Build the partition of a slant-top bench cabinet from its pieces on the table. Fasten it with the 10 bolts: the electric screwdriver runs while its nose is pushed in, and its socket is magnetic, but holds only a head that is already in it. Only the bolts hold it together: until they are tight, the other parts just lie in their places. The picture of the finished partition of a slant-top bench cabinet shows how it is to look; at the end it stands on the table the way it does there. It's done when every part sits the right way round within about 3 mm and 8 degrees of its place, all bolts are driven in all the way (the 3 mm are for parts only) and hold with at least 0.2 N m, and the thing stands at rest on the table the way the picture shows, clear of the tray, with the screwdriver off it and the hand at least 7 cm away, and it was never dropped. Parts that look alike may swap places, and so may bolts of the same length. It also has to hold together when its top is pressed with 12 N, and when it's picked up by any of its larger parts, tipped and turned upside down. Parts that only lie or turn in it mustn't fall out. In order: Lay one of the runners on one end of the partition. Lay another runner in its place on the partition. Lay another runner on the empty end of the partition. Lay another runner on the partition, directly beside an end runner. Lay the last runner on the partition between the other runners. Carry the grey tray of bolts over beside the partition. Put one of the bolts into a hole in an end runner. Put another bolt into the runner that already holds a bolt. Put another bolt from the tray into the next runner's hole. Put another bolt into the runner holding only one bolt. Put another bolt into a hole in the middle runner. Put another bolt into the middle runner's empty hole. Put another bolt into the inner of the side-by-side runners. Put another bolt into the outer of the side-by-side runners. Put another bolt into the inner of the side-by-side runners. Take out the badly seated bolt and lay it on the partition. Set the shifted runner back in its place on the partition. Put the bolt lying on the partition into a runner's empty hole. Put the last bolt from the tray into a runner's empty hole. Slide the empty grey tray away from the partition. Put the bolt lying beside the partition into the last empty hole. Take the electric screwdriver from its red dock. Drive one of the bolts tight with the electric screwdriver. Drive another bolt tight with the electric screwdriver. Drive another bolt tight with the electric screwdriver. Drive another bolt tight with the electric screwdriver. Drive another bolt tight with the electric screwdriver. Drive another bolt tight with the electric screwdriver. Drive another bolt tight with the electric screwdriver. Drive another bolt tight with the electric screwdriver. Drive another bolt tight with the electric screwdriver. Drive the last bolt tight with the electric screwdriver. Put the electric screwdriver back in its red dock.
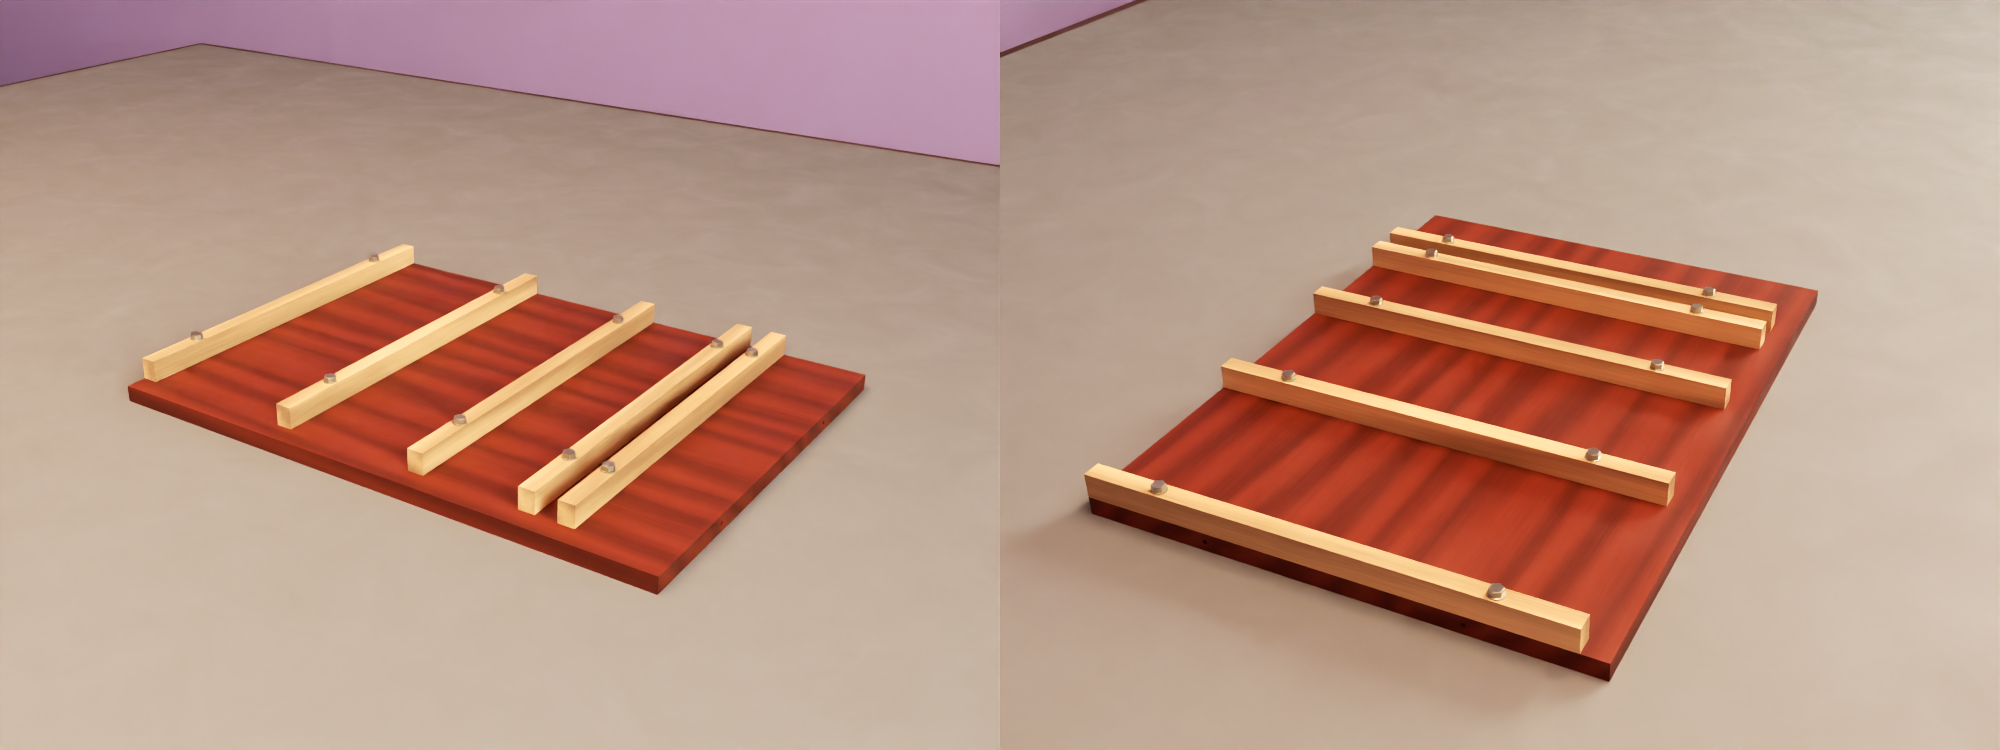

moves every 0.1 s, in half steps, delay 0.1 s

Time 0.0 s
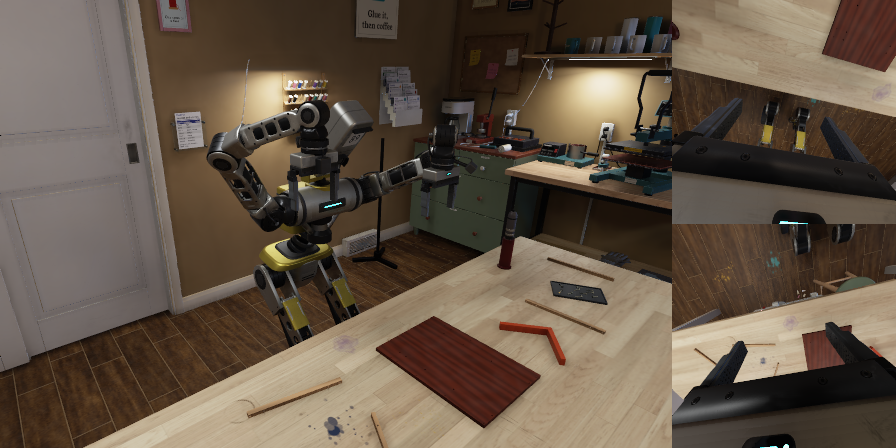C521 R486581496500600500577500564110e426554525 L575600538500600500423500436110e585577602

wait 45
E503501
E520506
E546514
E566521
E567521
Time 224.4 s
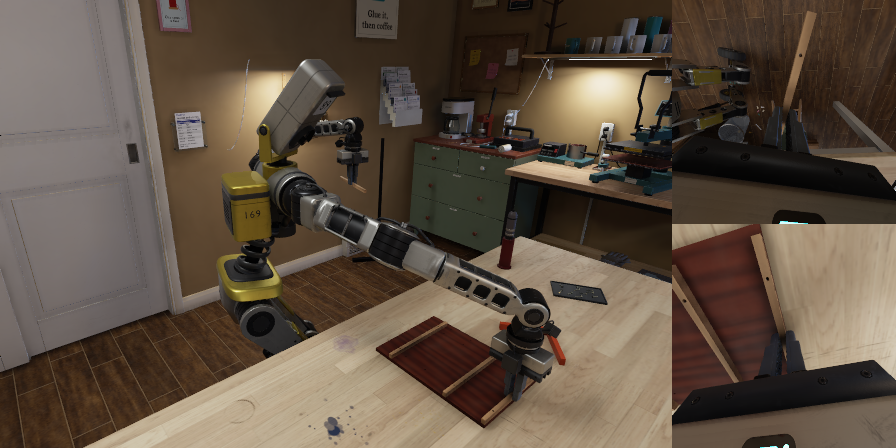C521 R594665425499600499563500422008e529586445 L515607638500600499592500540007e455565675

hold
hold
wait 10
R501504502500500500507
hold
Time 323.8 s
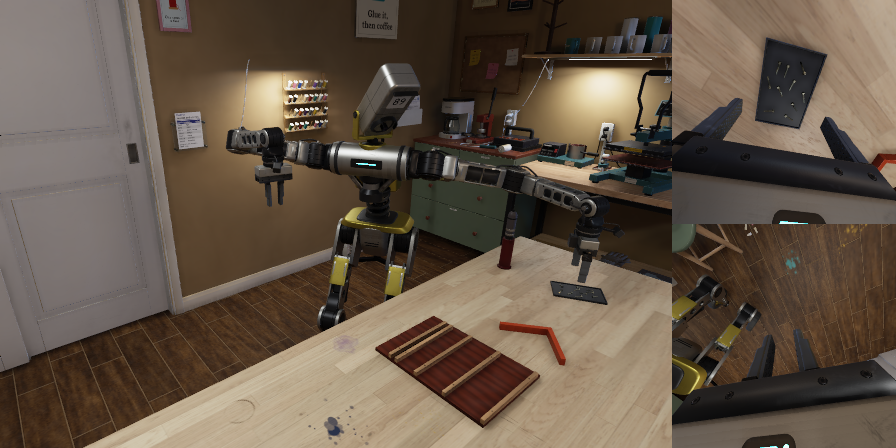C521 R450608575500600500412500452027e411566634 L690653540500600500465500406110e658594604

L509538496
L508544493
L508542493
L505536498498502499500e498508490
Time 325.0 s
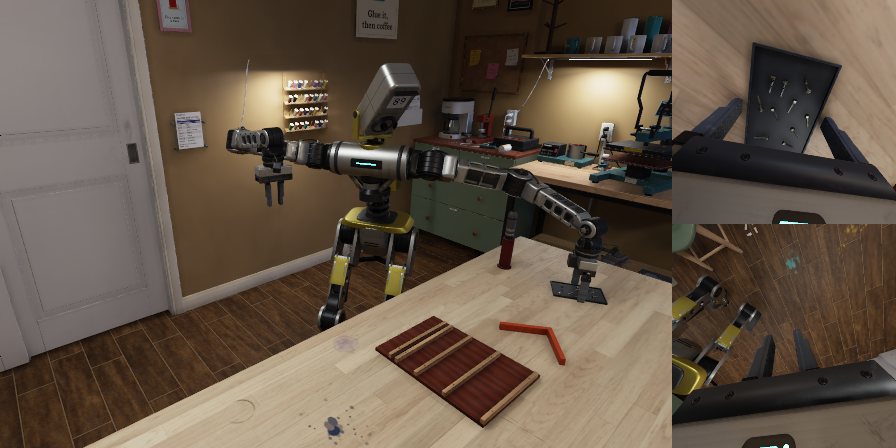C521 R450608575500600500412500452027e411566634 L692668539500600499465499406110e657595599

L500500500500500500460
L500500500500500500460
L499500497500500500490
L498500499500500500490
L498500499500500500490
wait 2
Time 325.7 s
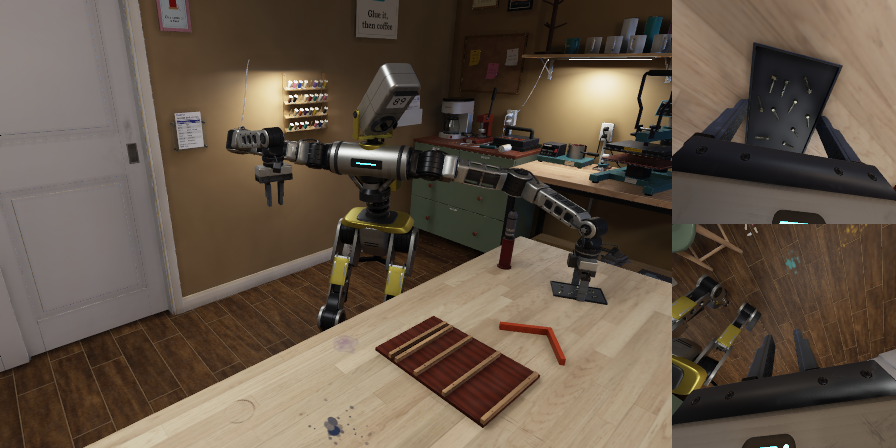C521 R450608575500600500412500452027e411566634 L692668539500600500465500406096e657595599

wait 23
L499496497
L501492498
L501486498
L501480498
L496472498
L494464499
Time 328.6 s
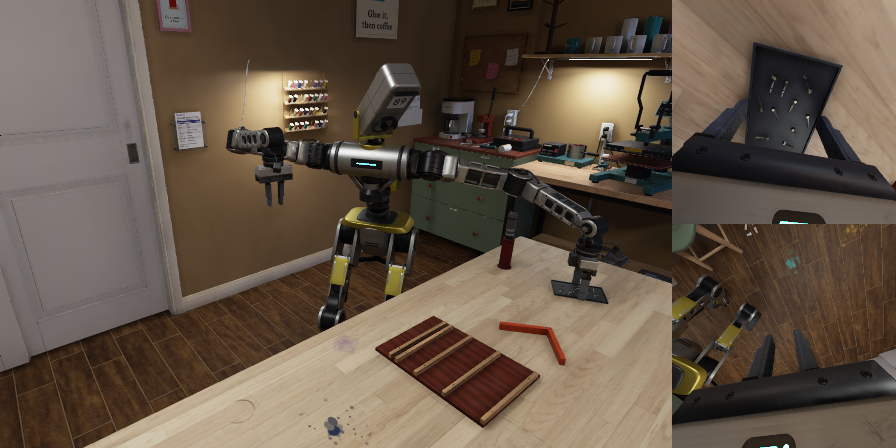C521 R450608575500600500412500452027e411566634 L692667539500600500465500406096e657594599

L491462500
L485466499
L479468498e502506514
L475468501
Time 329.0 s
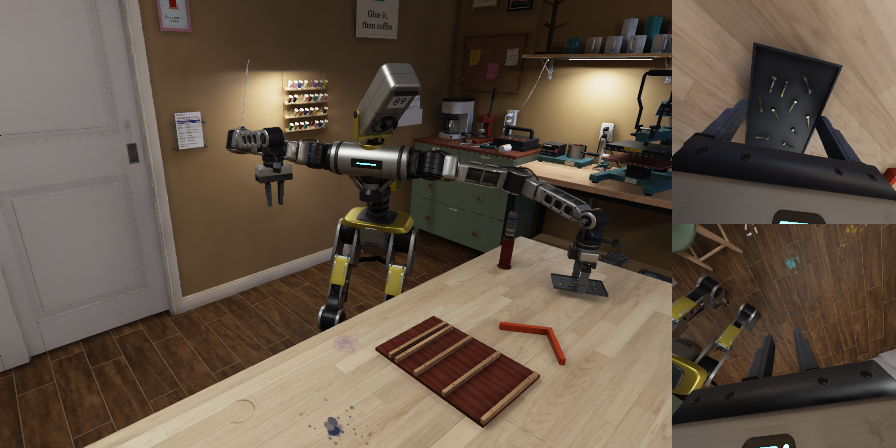C521 R450608575500600500412500452027e411566634 L690660539500600500465500406096e657593602

L468470502
L459470502
L452472498
L447476498
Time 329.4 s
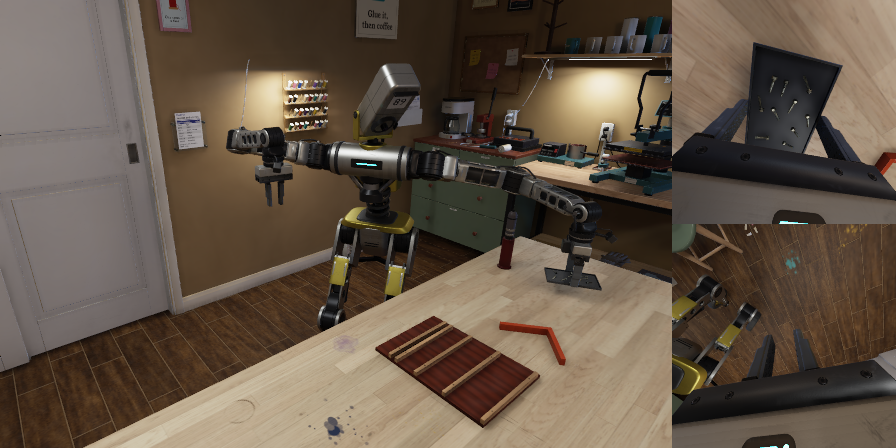C521 R450608575500600500412500452027e411566634 L682654539500600500465500406096e658594607

L442480495e501506512
L436482495
L433486495
L434490498
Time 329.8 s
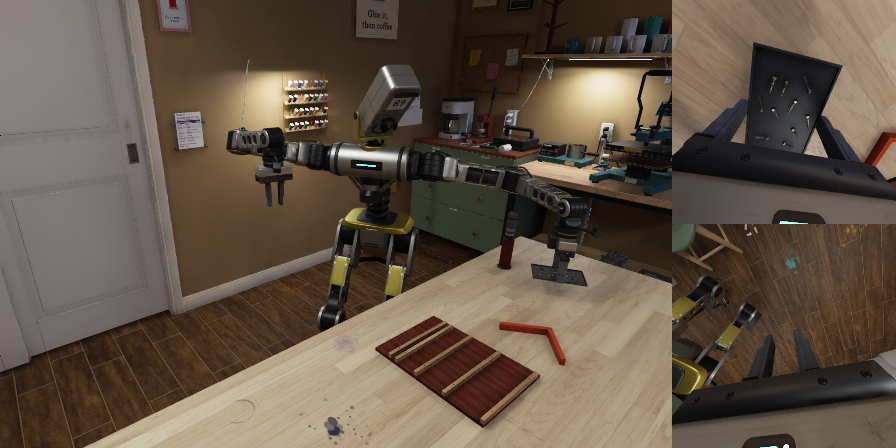C521 R450608575500600500412500452027e411567634 L671651538500600500465500406096e658595609

L436492499e498506504
L436490499
L434490498
L432490497
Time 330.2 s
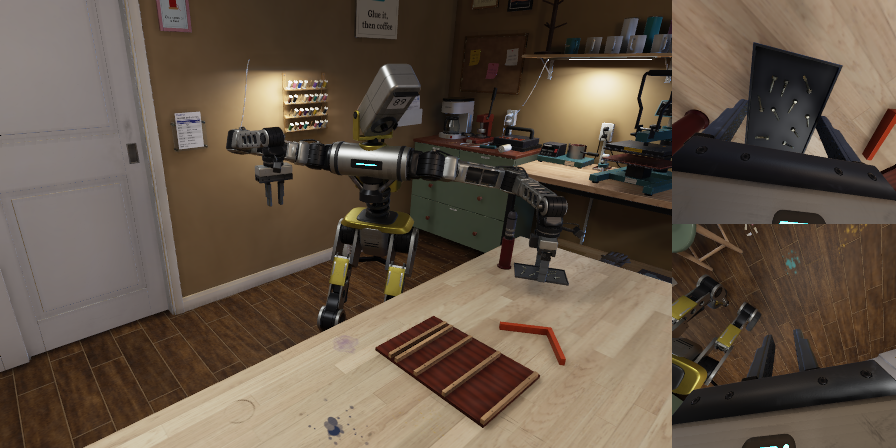C521 R450608575500600500412500452027e411566634 L657650537500600500465500406096e658596610

L432488497e499500488
L432490497
L432492497
L433492500
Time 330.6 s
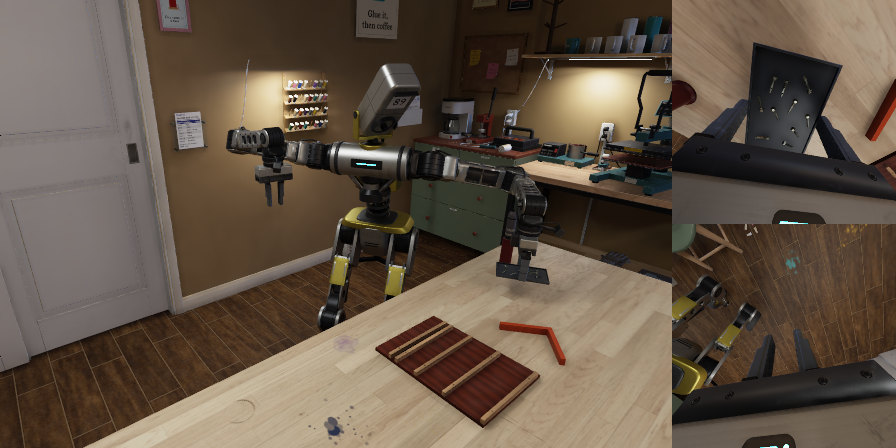C521 R450608575500600500412500452027e411566634 L642650537500600500465500406096e658595607

L433492500e498496477
L431492499
L431492499
L434490503
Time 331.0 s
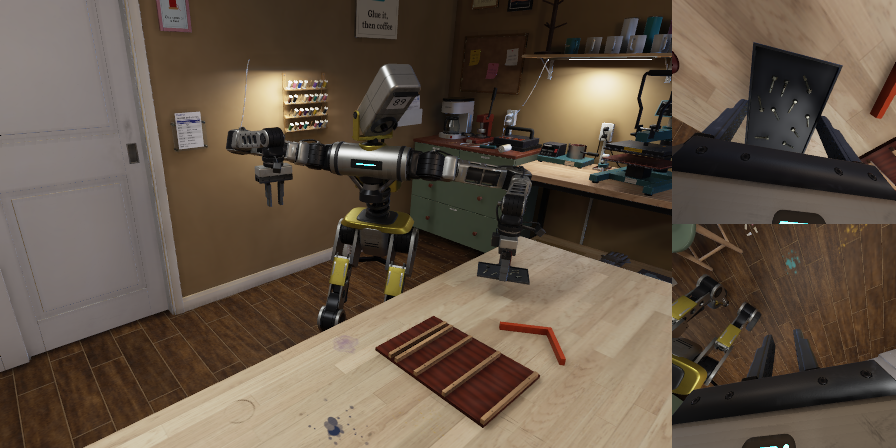C521 R450608575500600500412500452027e411567634 L627649536500600500465500406096e658593602

L436490499
L435490496
L433490495
L430490496
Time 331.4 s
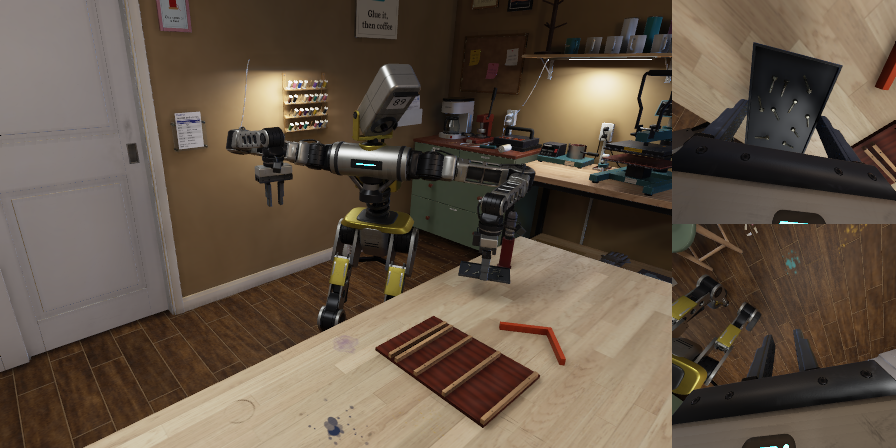C521 R450608575500600500412500452027e411567634 L612649536500600500465500406096e656589593

L429490498
L430490501
L430490501
L431490499
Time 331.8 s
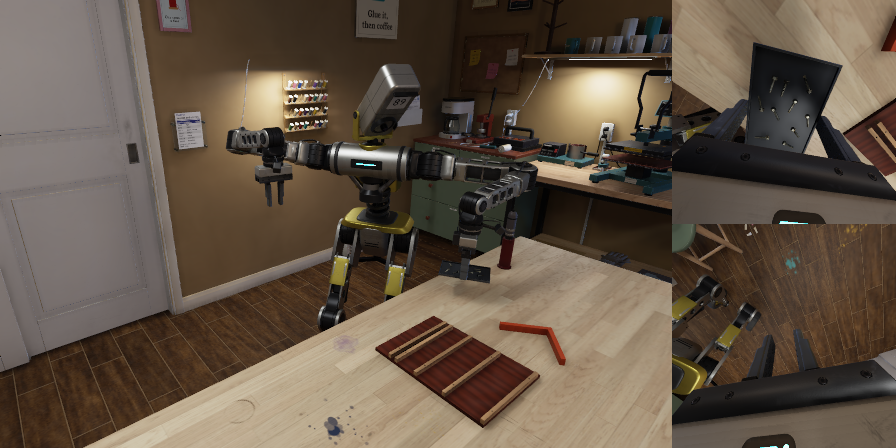C521 R450608575500600500412500452027e411567634 L595648536500600500465500406096e651583578

L432490497
L432490497
L430488496e456472445
L435486496
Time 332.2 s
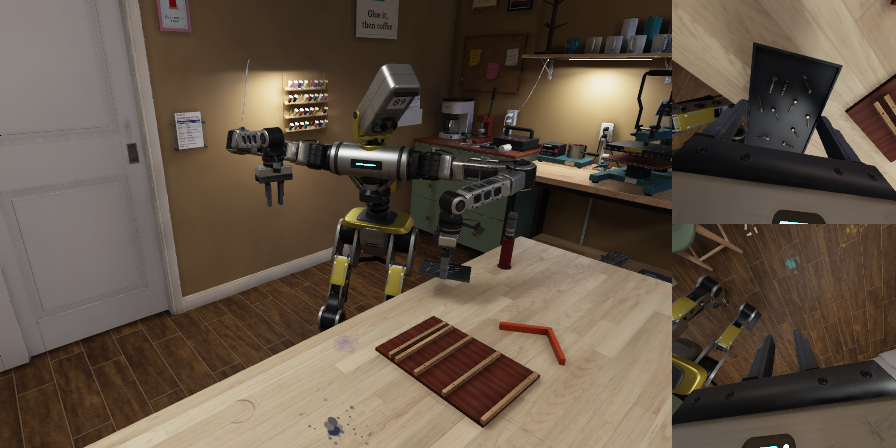C521 R450608575500600500412500452027e411567634 L582647535500600500465500406096e645580569

L439486496
L440488499
L447490498
L453492499
